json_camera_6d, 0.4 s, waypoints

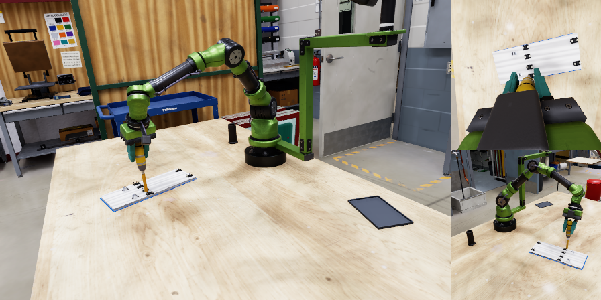R -283 16 1001, -18 75 63, 79 -28 55, 34. Camera 473, -8 -94 -33
{"arm": {"position": [-0.283, 0.016, 1.001], "rotation": [-0.590, -0.600, 0.540, 0.786, -0.276, 0.553], "gripper": 0.034}}

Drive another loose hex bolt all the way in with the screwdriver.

{"arm": {"position": [-0.283, 0.019, 1.002], "rotation": [-0.591, -0.599, 0.540, 0.786, -0.277, 0.553], "gripper": 0.000}}
